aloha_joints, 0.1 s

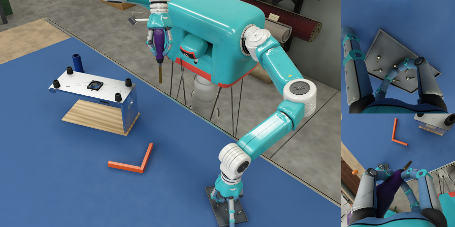R joints 117 22 -58 81 -86 87 87, 423 115 357, 30 33 -89, -95 2 -31, 24, tips 0 -22 121, 17 0 118, 0 16 119, -20 0 120. L joints 65 75 -74 73 -85 73 151, 507 511 2, 0 0 -100, -76 65 0, 3, tips 0 8 111, 95 0 109, 0 -9 111, -95 0 109. Torso joints 340. Base. Camera 1054 800 910, -53 -53 -66, -71 70 1
[1.137, 1.305, -1.296, 1.278, -1.480, 1.275, 2.637, 0.02, 0.000, 0.008, 0.111, 0.095, 0.000, 0.109, 0.000, -0.009, 0.111, -0.095, 0.000, 0.109, 2.046, 0.383, -1.021, 1.418, -1.500, 1.518, 1.516, 0.19, 0.000, -0.022, 0.121, 0.017, 0.000, 0.118, 0.000, 0.016, 0.119, -0.020, 0.000, 0.120, 0.340, 0.000, 0.000, 0.000]

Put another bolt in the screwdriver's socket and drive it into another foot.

[1.134, 1.303, -1.297, 1.275, -1.480, 1.273, 2.635, 0.00, 0.000, 0.004, 0.111, 0.096, 0.000, 0.109, 0.000, -0.006, 0.111, -0.096, 0.000, 0.109, 2.047, 0.383, -1.020, 1.416, -1.500, 1.519, 1.516, 0.08, -0.001, 0.004, 0.103, -0.003, -0.011, 0.106, -0.007, 0.003, 0.112, 0.012, -0.009, 0.096, 0.340, 0.000, 0.000, 0.000]
